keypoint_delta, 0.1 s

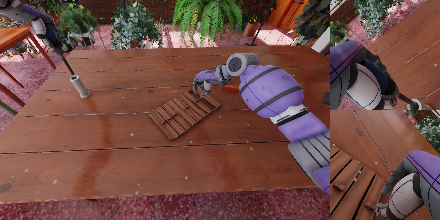R 158 408 442, -2 100 3, -63 -3 78, 9, tips 15 30 124, 15 64 125, 7 44 74, -10 40 66. L -413 219 499, -4 100 0, 4 0 -100, 28, tips 16 -27 124, 21 -70 125, 4 -69 125, -12 -66 122. Base. Head 13 50. Camera 475, 0 77 64, 100 0 0

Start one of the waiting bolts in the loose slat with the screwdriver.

R500500500497500503503500496t500501500i500499500m500500500r500500500 L500494500501500514502500485t503471489i499517495m500508497r500500500 B500500500 E499500
